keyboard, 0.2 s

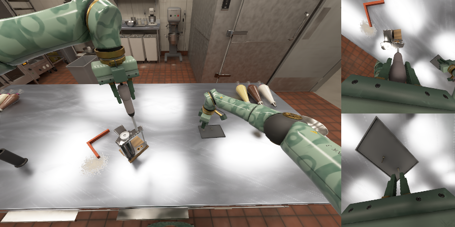R 204 544 451, -1 100 0, -49 -1 -87, 10. L -153 232 317, 0 100 -1, 87 0 49, 35. Base. Head 0 44. Camera 588, 0 70 72, 100 0 0

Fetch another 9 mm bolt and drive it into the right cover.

L> a1 f3 x10
